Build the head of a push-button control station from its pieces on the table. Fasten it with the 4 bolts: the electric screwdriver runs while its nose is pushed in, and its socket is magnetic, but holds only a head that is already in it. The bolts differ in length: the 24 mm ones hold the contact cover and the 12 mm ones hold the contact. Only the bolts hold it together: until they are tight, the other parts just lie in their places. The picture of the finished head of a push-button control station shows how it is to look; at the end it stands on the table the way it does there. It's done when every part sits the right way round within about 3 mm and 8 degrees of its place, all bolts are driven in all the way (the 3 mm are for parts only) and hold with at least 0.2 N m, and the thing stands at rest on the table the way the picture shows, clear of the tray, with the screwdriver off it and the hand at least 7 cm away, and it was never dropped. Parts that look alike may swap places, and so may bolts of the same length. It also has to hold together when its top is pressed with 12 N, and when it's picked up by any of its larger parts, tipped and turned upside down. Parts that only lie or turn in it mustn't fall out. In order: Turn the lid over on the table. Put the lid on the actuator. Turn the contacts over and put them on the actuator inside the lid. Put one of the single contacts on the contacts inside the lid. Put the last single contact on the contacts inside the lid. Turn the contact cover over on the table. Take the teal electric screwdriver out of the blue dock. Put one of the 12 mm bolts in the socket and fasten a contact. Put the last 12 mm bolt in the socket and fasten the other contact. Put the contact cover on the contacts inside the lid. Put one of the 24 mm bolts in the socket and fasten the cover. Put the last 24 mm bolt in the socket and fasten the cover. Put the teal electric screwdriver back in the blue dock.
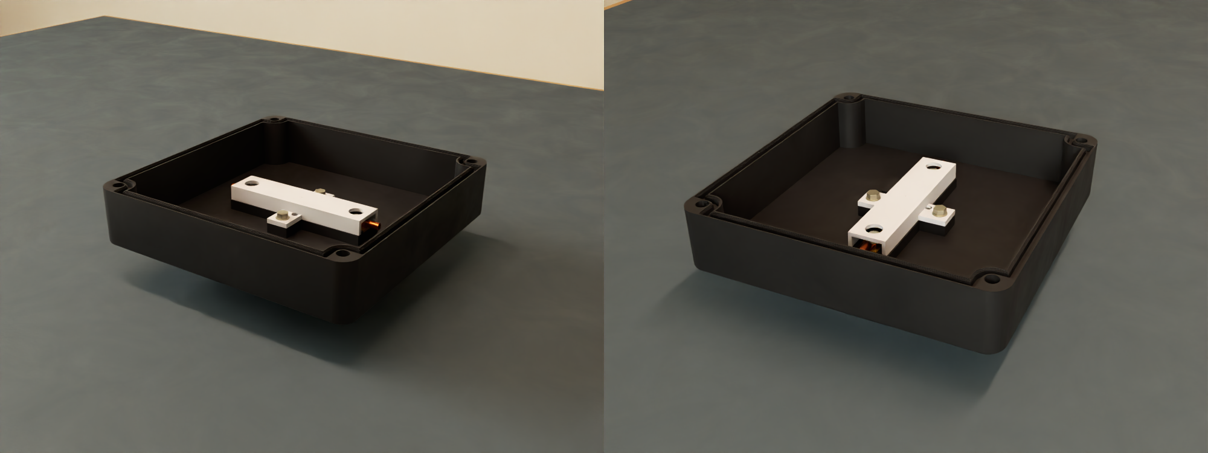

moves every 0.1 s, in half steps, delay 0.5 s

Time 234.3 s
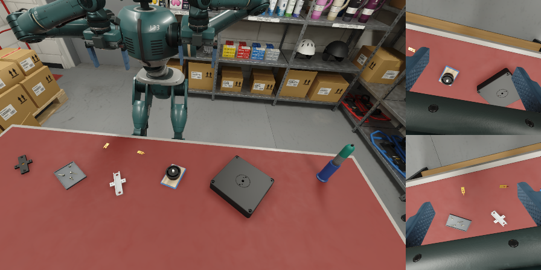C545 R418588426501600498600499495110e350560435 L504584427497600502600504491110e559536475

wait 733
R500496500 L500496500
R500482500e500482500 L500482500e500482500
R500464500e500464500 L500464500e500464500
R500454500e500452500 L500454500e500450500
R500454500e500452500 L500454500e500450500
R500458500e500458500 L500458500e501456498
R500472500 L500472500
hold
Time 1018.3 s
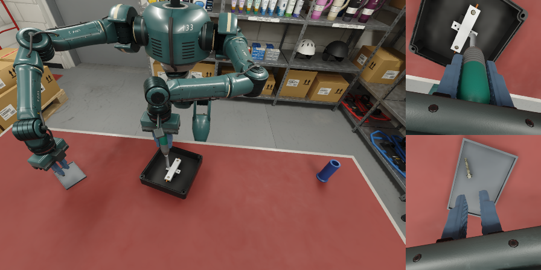C545 R376660351502600501513499599017e365567416 L473626358504600498401504509030e545574385

hold
hold
hold
hold
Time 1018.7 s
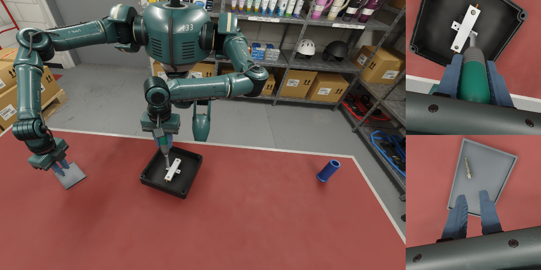C545 R376660351502600501513499599017e365567416 L473626358504600498401504509030e545574385

hold
hold
hold
L500512500
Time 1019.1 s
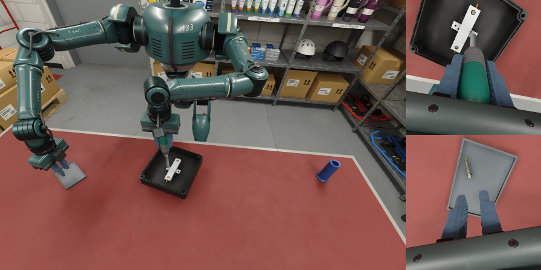C545 R376660351502600501513499599017e365567416 L473626358504600498401504509030e545574385

hold
hold
hold
L500514500
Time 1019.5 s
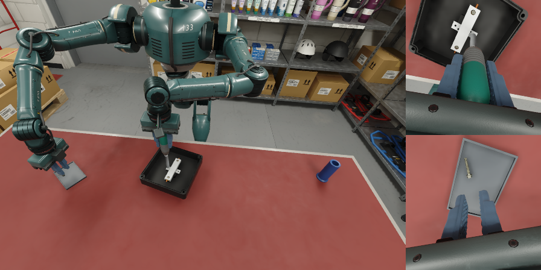C545 R376660351502600501513499599017e365567416 L473626358504600498401504509030e545574385

hold
hold
L500512500
hold
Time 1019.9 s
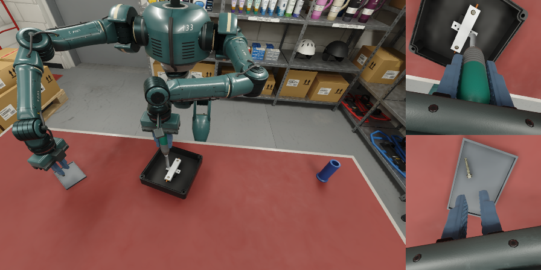C545 R376660351502600501513499599017e365567416 L473626358504600498401504509030e545574385

hold
hold
hold
hold
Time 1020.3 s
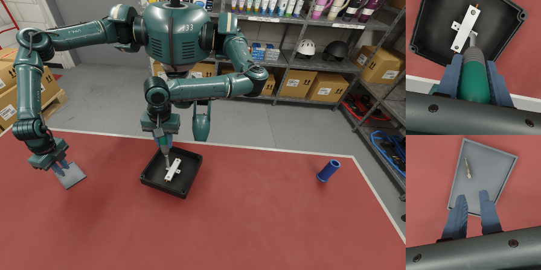C545 R376660351502600501513499599017e365567416 L473626358504600498401505509030e545574385

hold
Le504516502
hold
hold
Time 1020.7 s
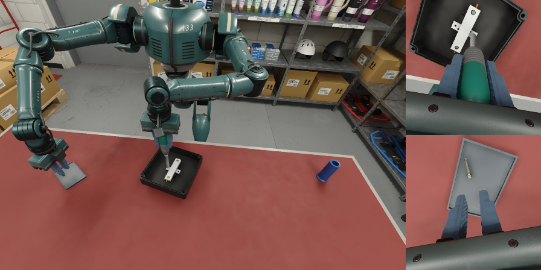C545 R376660351502600501513499599017e365567416 L473626358504600498401505509030e545574385

hold
hold
hold
hold
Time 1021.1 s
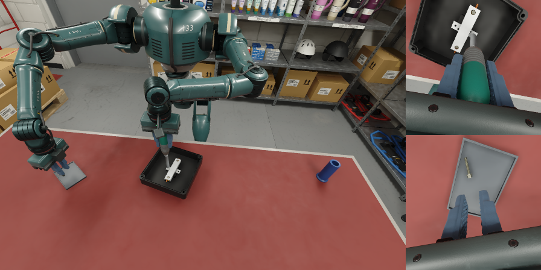C545 R377660351502600501513499599017e365568416 L474626359504600498401504509030e545575385

L500514500
hold
L500512500
hold
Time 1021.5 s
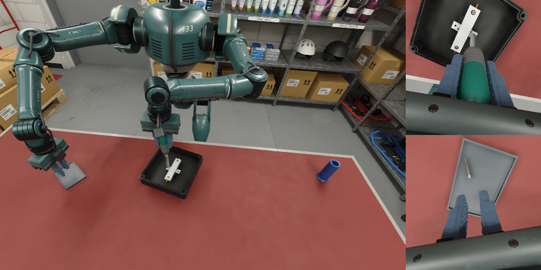C545 R376660351502600501513499599017e365567416 L474626358504600498401504509030e545575385

hold
hold
hold
hold
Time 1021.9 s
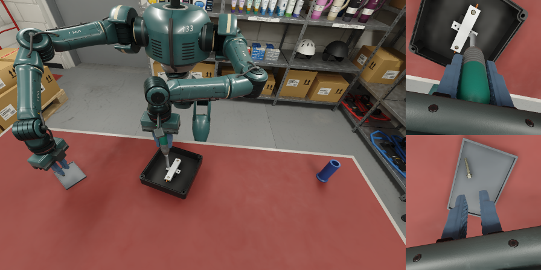C545 R376660351502600501513499599017e365567416 L474626359504600498401504509030e545575385

hold
hold
hold
hold
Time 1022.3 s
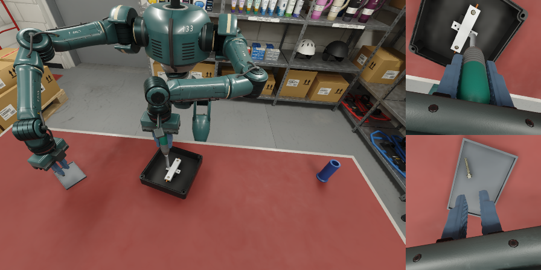C545 R376660351502600501513499599017e365568416 L474626359504600498401504509030e545575385

hold
hold
hold
L500514500
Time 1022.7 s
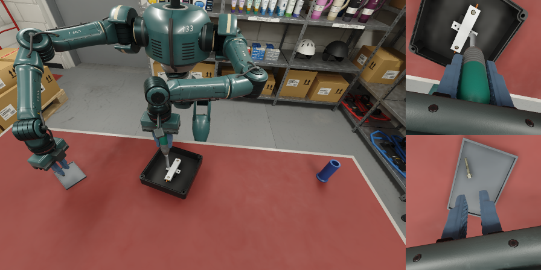C545 R376660351502600501513499599017e365568416 L474626359504600498401504509030e545575385

hold
L500512500
hold
hold
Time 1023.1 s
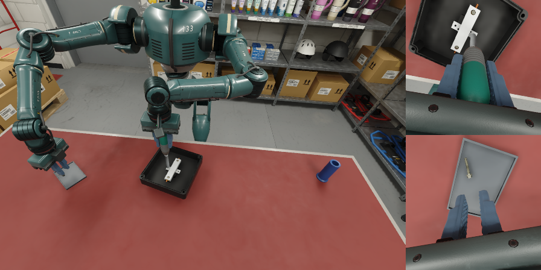C545 R376660351502600501513499599017e365567416 L474626358504600498401504509030e545575385

hold
hold
hold
hold
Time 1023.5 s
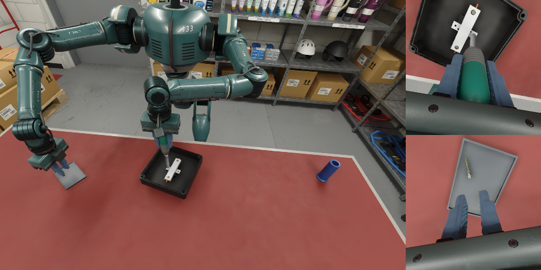C545 R376660351502600501513499599017e365568416 L474626359504600498401504509030e545575385

hold
hold
hold
hold
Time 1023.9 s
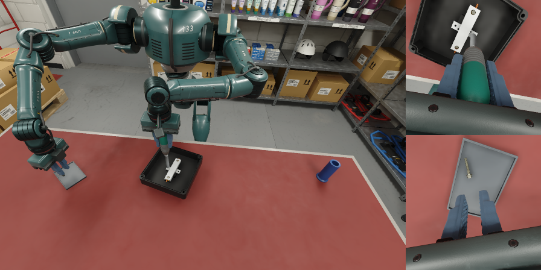C545 R376660351502600501513499599017e365568416 L474626358504600498401504509030e545575385

hold
hold
hold
hold
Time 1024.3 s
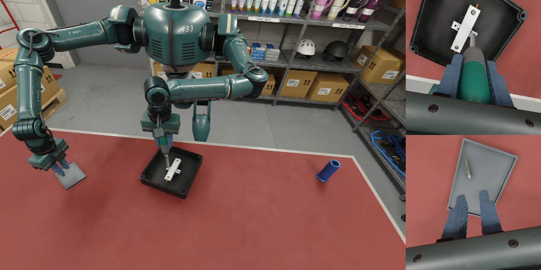C545 R376660351502600501513499599017e365567416 L474626359504600498401504509030e545575385

hold
hold
hold
hold
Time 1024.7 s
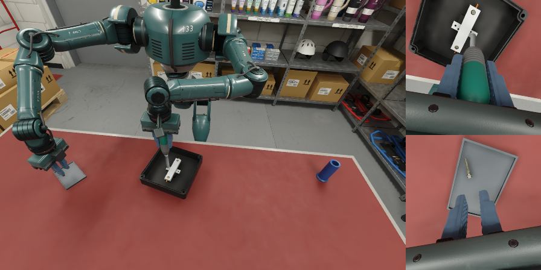C545 R376660351502600501513499599017e365567416 L474626359504600498401504509030e545575385

hold
hold
hold
hold
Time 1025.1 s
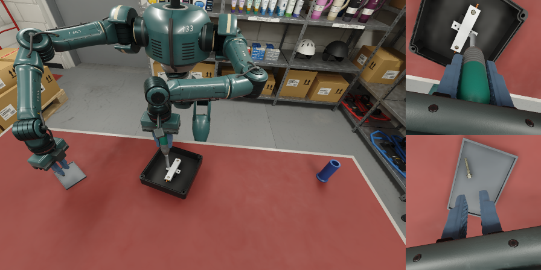C545 R376660351502600501513499599017e365567416 L474626359504600498401504509030e545575385

hold
hold
hold
hold
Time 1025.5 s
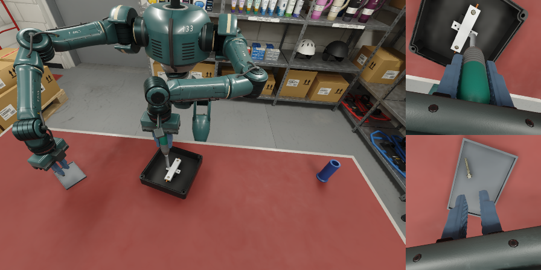C545 R376660351502600501513499599017e365568416 L474626359504600498401504509030e545575385

hold
hold
hold
hold
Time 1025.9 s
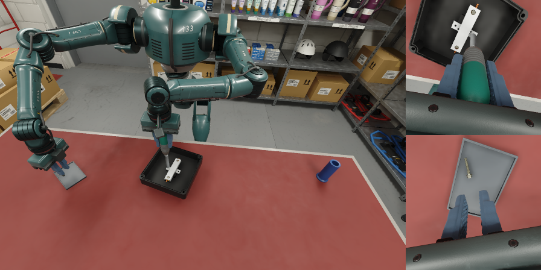C545 R376660351502600501513499599017e365568416 L474626359504600498401504509030e545575385

hold
hold
hold
hold
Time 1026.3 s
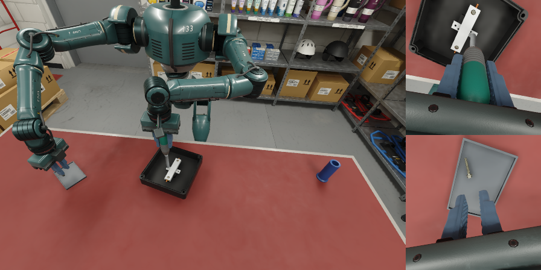C545 R376660351502600501513499599017e365567416 L474626359504600498401504509030e545575385

hold
hold
hold
hold
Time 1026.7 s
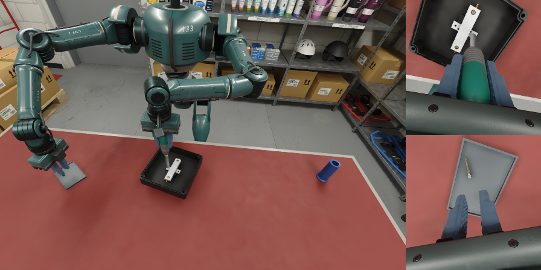C545 R376660351502600501513499599017e365567416 L474626359504600498401504509030e545575385

hold
hold
hold
hold
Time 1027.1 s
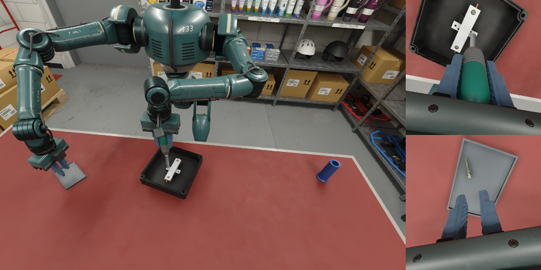C545 R376660351502600501513499599017e365568416 L474626359504600498401504509030e545575385

hold
hold
hold
hold
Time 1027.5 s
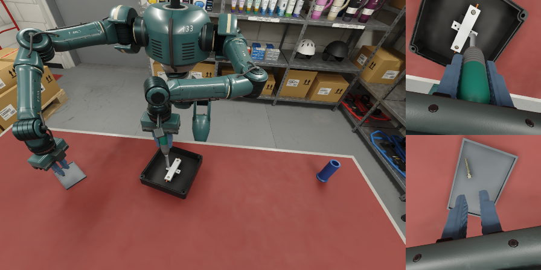C545 R376660351502600501513499599017e365568416 L474626359504600498401504509030e545575385

hold
hold
hold
hold
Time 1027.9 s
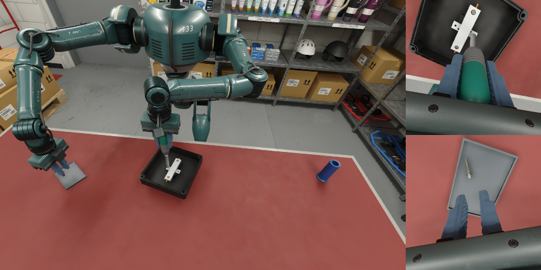C545 R376660351502600501513499599017e365568416 L474626359504600498401504509030e545575385

hold
hold
hold
hold
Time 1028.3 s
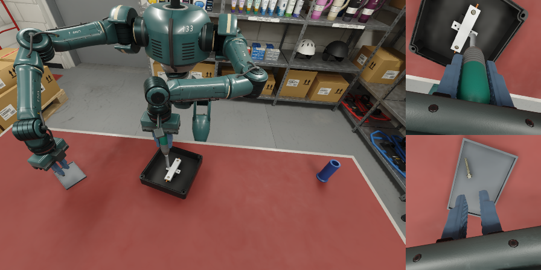C545 R376660351502600501513499599017e365567416 L474626359504600498401504509030e545575385

hold
hold
hold
hold
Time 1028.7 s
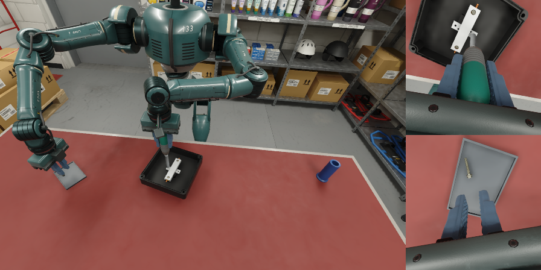C545 R376660351502600501513499599017e365568416 L474626359504600498401504509030e545575385

hold
hold
hold
hold
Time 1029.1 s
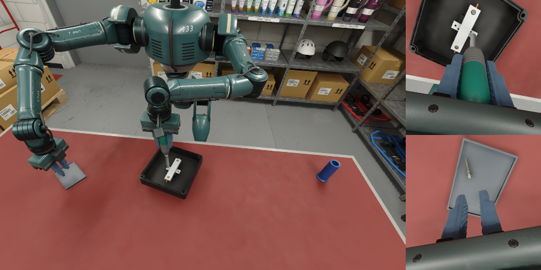C545 R376660351502600501513499599017e365567416 L474626359504600498401504509030e545575385

hold
hold
hold
hold
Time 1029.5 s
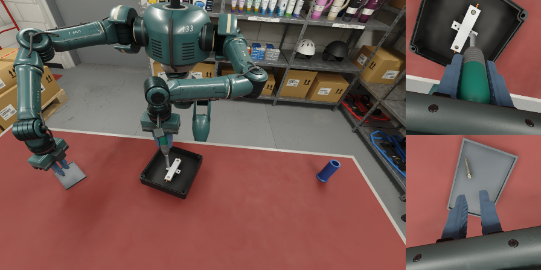C545 R376660351502600501513499599017e365568416 L474626359504600498401504509030e545575385

hold
hold
hold
hold
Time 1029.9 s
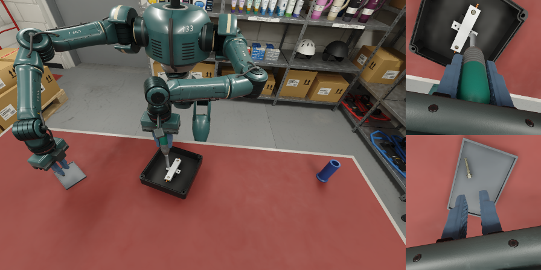C545 R376660351502600501513499599017e365567416 L474626359504600498401504509030e545575385

hold
hold
hold
hold
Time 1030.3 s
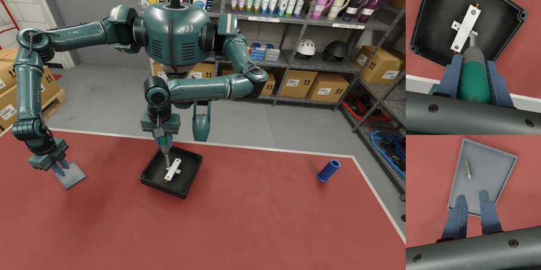C545 R376660351502600501513499599017e365567416 L474626359504600498401505509030e545575385

hold
hold
hold
hold
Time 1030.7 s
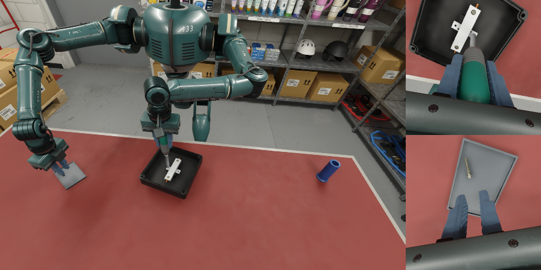C545 R376660351502600501513499599017e365568416 L474626359504600498401504509030e545575385

hold
hold
hold
hold
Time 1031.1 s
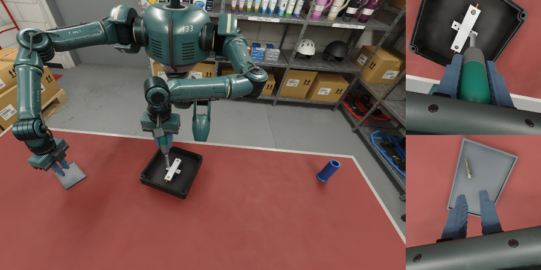C545 R376660351502600501513499599017e365568416 L474626359504600498401504509030e545575385

hold
hold
hold
hold
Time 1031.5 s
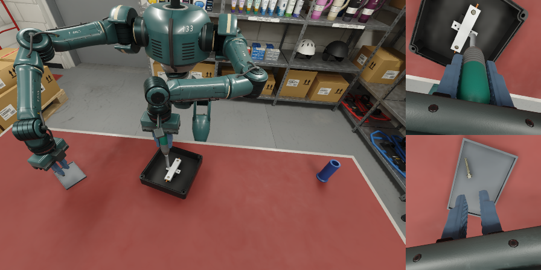C545 R376660351502600501513499599017e365568416 L474626359504600498401504509030e545575385

hold
hold
hold
L503512499
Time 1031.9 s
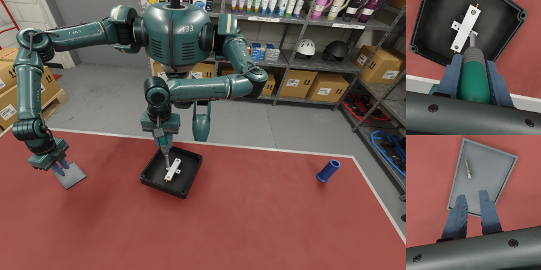C545 R376660351502600501513499599017e365568416 L474626359504600498401505509030e545575385

hold
L503514499
hold
L503510499
